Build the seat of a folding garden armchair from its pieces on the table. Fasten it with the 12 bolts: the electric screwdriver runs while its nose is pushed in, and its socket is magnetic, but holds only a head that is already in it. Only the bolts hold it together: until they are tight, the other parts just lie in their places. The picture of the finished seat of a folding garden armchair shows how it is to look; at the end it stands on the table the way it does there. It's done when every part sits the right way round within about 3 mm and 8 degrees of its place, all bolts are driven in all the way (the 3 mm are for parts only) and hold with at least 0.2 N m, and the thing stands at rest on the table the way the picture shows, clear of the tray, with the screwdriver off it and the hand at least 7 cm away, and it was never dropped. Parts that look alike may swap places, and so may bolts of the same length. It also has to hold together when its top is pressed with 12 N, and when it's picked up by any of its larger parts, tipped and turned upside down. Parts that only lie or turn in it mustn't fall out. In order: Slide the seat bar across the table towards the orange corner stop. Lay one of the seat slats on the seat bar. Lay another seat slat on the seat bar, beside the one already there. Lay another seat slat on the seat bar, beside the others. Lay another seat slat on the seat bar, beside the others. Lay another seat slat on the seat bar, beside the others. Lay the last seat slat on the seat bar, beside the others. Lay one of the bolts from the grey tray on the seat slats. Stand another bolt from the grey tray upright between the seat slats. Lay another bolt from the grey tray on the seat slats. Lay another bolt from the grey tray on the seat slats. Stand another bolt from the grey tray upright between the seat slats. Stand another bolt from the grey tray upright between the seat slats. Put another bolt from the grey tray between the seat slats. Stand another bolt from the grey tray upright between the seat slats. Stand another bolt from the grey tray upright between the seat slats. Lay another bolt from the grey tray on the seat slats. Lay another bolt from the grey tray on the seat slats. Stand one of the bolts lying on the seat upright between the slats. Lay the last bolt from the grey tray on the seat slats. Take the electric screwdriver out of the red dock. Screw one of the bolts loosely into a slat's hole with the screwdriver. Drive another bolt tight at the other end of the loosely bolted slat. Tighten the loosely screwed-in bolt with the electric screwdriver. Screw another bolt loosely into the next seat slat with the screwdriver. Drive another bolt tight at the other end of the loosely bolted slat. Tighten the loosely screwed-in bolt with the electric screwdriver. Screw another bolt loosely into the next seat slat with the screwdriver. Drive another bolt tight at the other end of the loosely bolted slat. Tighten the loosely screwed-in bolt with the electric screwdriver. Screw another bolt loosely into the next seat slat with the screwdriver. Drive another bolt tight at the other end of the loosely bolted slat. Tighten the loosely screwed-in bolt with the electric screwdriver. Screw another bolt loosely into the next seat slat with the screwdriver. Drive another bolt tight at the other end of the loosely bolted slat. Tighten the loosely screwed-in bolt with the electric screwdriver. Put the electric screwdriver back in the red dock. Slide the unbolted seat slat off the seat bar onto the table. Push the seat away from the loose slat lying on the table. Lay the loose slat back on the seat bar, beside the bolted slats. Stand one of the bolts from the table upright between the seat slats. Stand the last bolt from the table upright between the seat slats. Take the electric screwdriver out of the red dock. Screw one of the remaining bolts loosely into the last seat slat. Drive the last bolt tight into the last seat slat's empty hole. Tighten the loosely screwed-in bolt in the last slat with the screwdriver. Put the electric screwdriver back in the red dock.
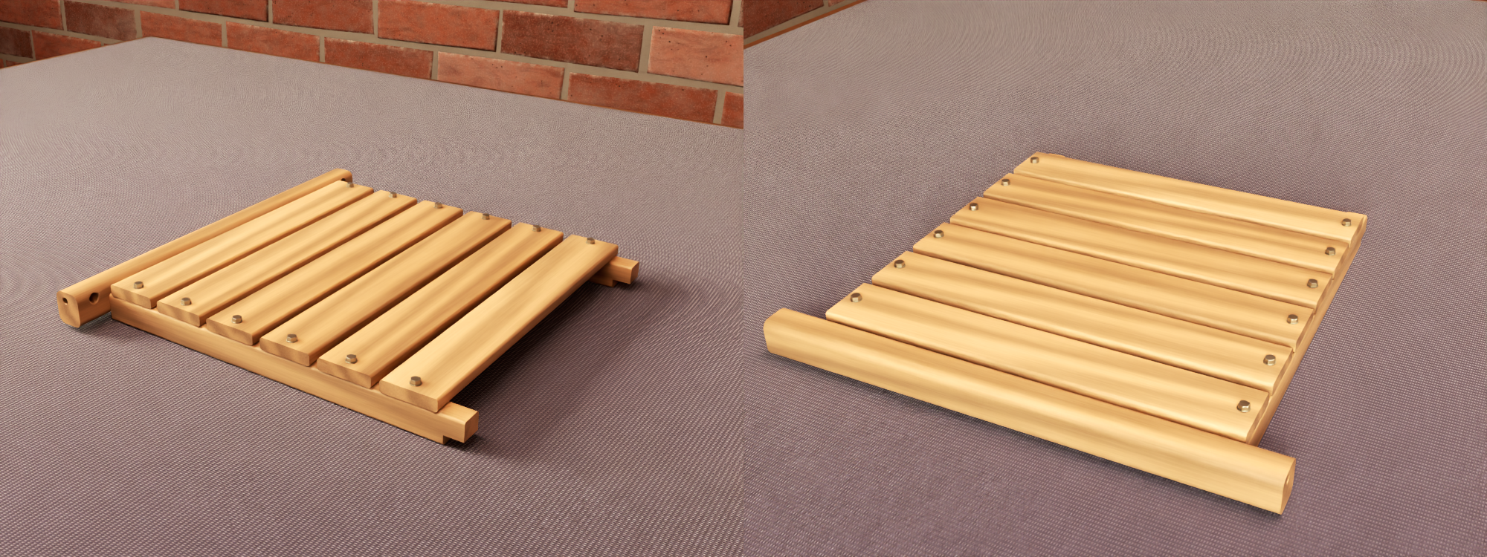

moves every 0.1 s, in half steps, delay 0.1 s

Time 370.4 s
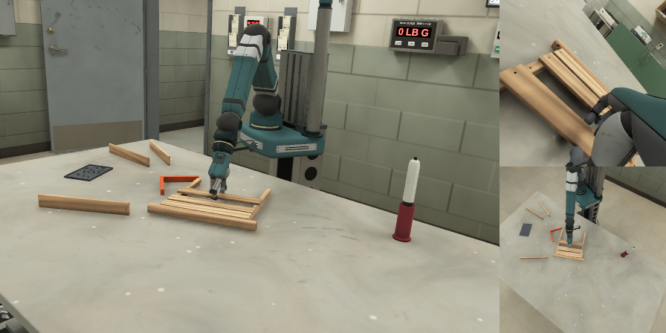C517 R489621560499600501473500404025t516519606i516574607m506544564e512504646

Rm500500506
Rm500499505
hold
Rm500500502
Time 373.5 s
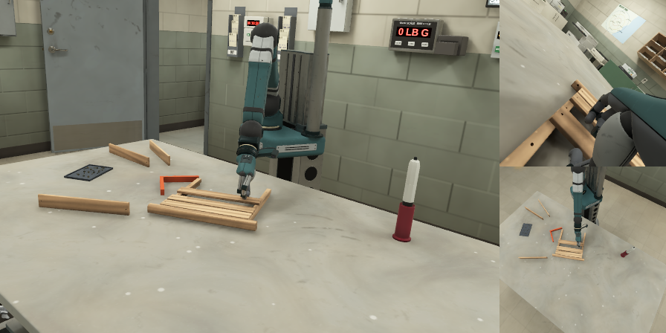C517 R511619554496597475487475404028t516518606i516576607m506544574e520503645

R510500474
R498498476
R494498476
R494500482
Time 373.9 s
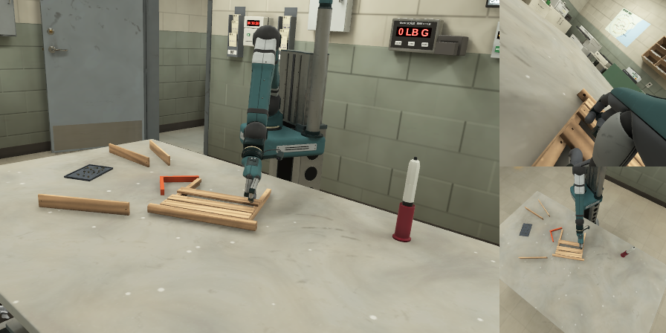C517 R514619549497597475489475404028t516517606i516576607m506544574e522505643

R494500488
R496498494
R498498494
R498500496
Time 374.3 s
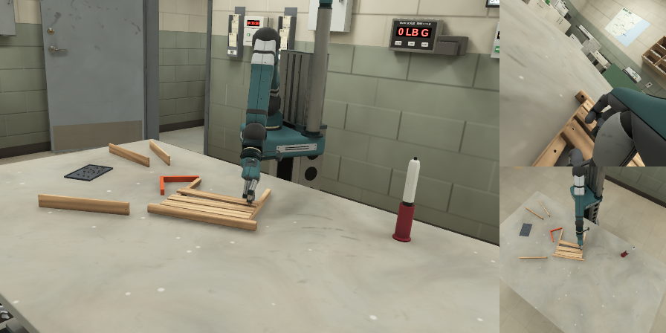C517 R513619546497597475489475404028t516517606i516576607m506544574e521507642

R498500500
hold
hold
hold
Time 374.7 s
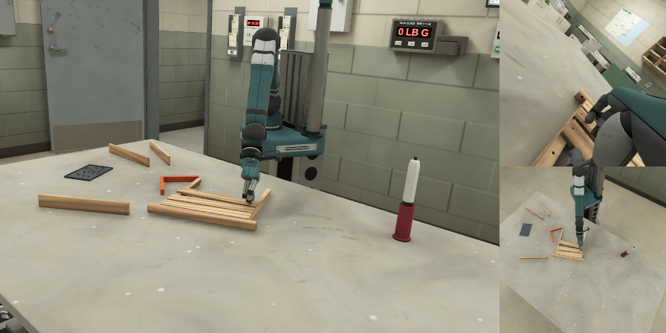C517 R513619545497597475489475404028t516517606i516576607m506544574e521507642

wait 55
R496500502500502500500
R480500514500504500500
R462500526500508500500
R440500532500512500500
R424502534500516500500
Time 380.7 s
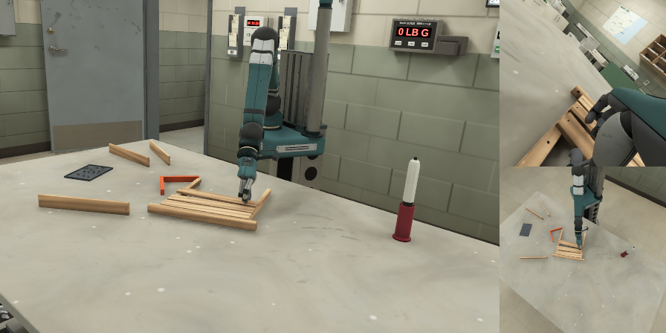C517 R508619549496597475485475404028t516517606i516576607m506544574e518506643

R414500536500518500500
R412498536500518500500
R412498534500518500500
R414502532500516500500
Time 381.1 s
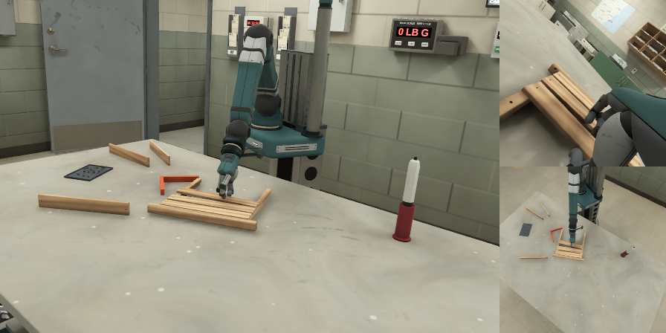C517 R491619556493597475473475407028t516517606i516576607m506544574e512504646

R414498534500516502500
R412496534500518500500
R412496534500518500500
R418500528500516500500
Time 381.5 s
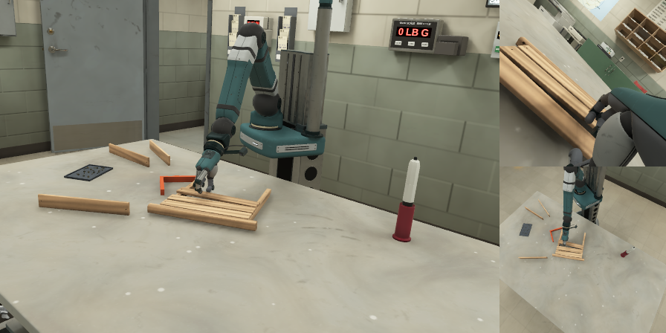C517 R476619562491597476463474411028t516517606i516576607m506544574e507504649

R442500508
R468498488
R484498478
R488500478
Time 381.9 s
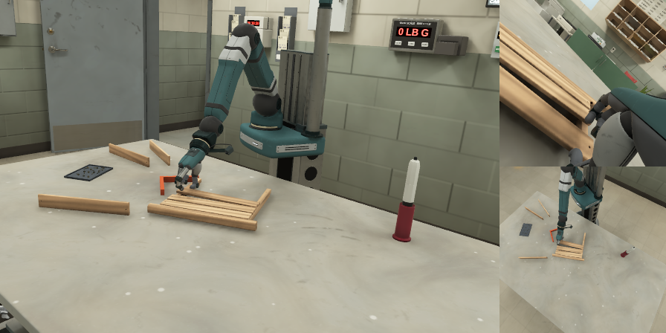C517 R464619563489597477457475414028t516517606i516576607m506544574e502505649

R492502486500500500500
R496502490
R500500494
R500500496
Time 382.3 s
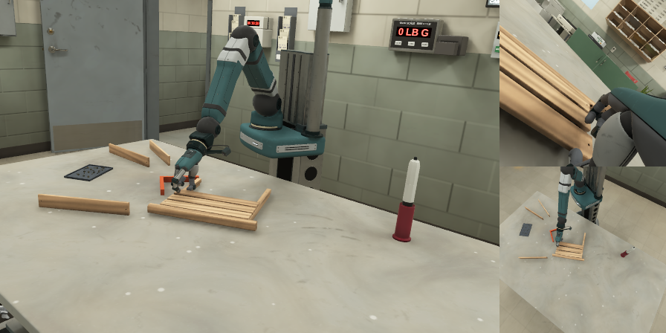C517 R462619560489597477457475413028t516517606i516576607m506544574e502507648

R500500498
R500500498
R500500498
hold
hold
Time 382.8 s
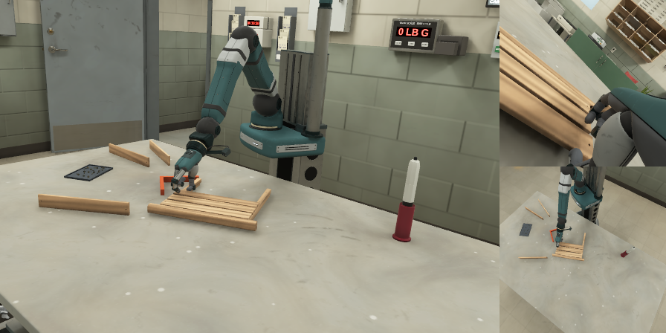C517 R462619559489597477457474413028t516517606i516576607m506544574e502507647

hold
hold
hold
hold
hold
hold
hold
hold
hold
hold
hold
hold
hold
hold
R498500500
hold
hold
R500500500
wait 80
R502494504
R502484512
R504470516
R504456512
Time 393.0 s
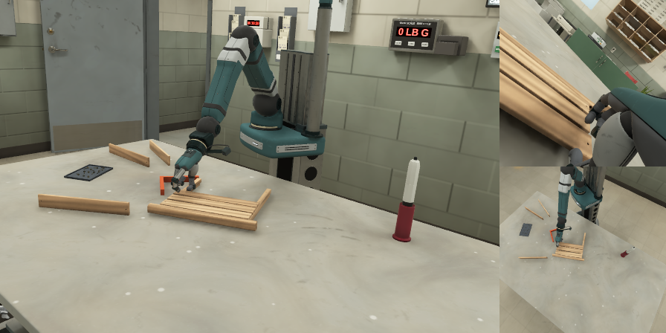C517 R462618560489597477457475413028t516517606i516576607m506544574e502506648

R502454508
R500462504
R500478502
R500490500
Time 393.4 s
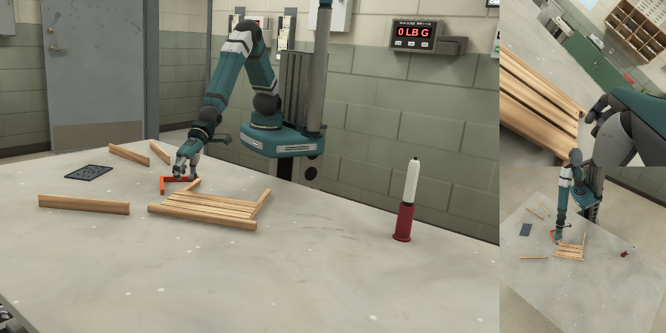C517 R463609562489597477457474414028t516517606i516576607m506544574e505501654

hold
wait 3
Rt500501500i499499502
Rt500508497i499492510
Rt501518489i500481516
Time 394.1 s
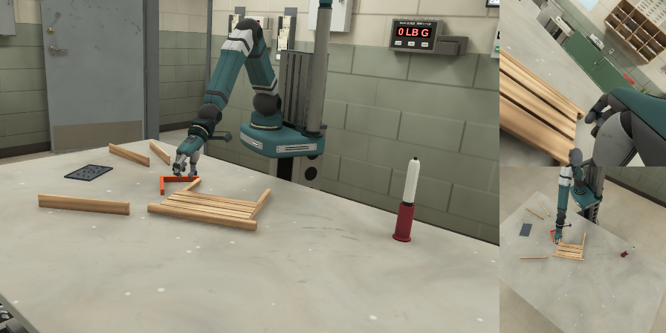C517 R463608562489597477457474414027t516518606i516576608m506544574e505500654

Rt503523480i501476514
Rt504519478i502479506
hold
Rt502503494i501495499
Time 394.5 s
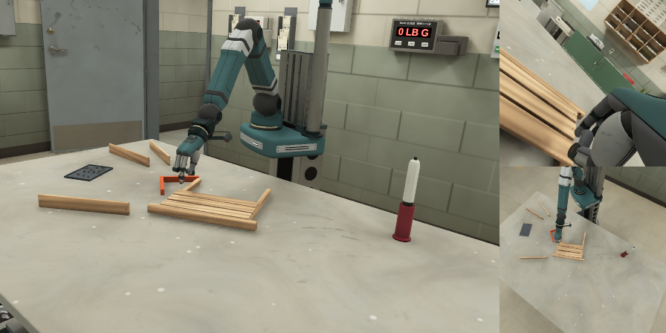C517 R463608562489597477457474414000t520542586i517552625m506544574e505500654

Rt501501497i500496499
Ri500496499
hold
R498500500t500500499i500500501
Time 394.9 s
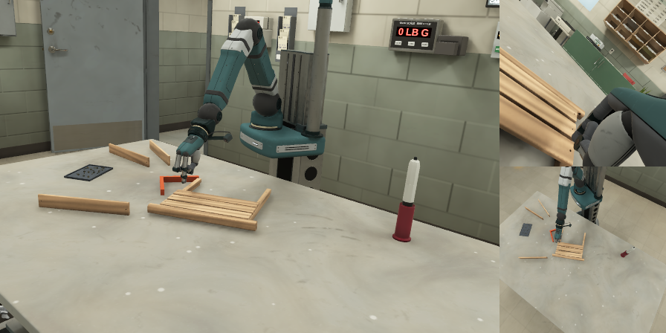C517 R463608562489597477457474414000t521544581i517548624m506544574e505500654

R482500494498502502500
R462500484496504502500
R438500472494508502500
R422500466492510504500
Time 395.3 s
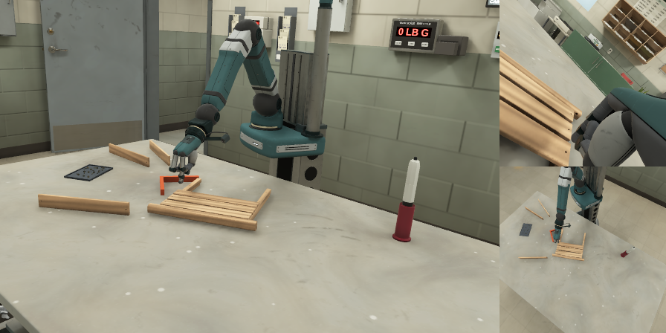C517 R458608560487596476455473415000t521544581i517547624m506544574e502503652

R410498462492510506500
R408496458492510506500
R404496458490510506500
R404496460490510506500
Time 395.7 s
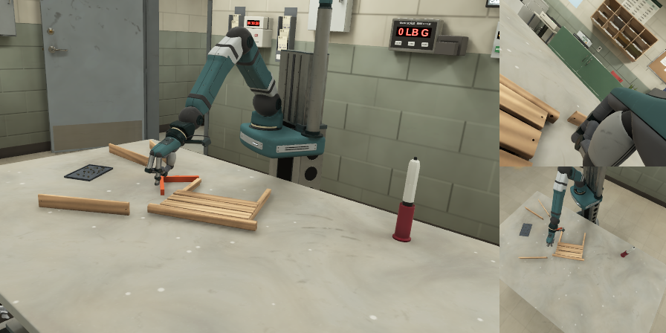C517 R442608552483595472451468419000t521544581i517547624m506544574e496509648

R404498462490510506500
R406500464490508506500
R406498464492508508500
R408494462492506508500
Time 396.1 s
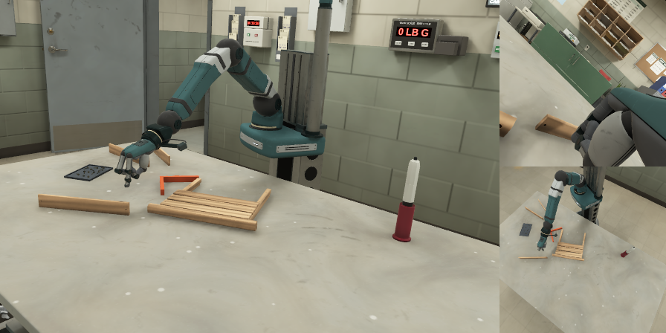C517 R420607542477592467446460425000t521544581i517547624m506544574e486523642

R412494464490506508500
R420498466490506506500
R436500474494506504500
R452498484496504504500
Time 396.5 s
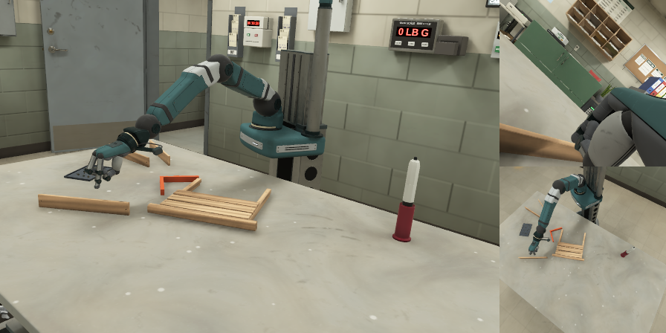C517 R404607536472589464445455430000t521544581i517547624m506544574e480534639

R474498492
hold
hold
hold
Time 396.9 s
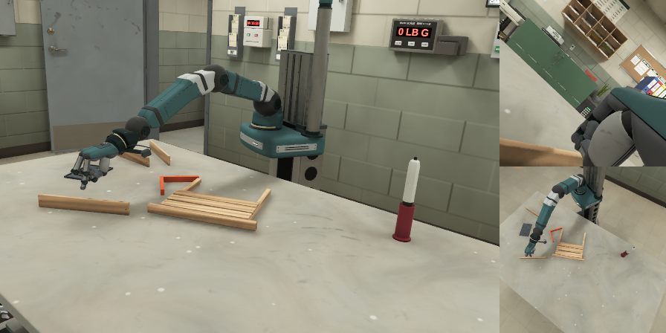C517 R398606533471588463445453431000t521544581i517547624m506544574e478540638

hold
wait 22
R504498506
R512494518
R518492524
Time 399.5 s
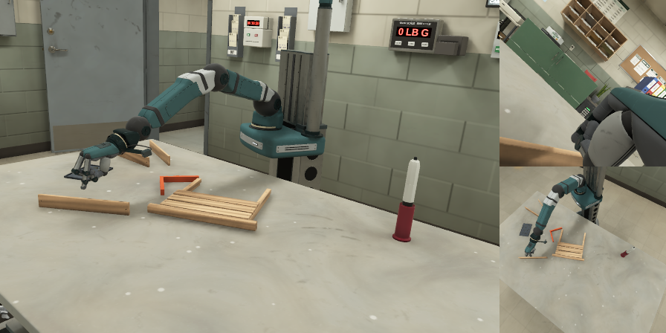C517 R399606534470588463445453431000t521544581i517547624m506544574e478539638

R518494522
R514496514500500500500
hold
R502500502
